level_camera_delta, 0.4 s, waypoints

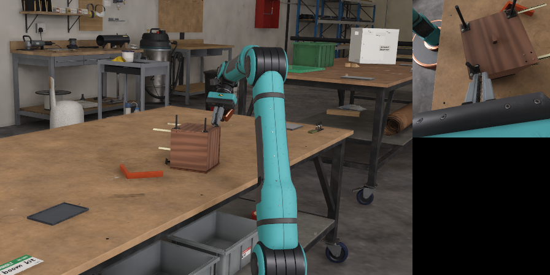R 50 388 2093, -23 81 -54, -92 -1 39, 6. Base. Camera 555, 1 21 98, 100 -3 0

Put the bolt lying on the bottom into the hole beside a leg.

R499507500500500500494 B500500500
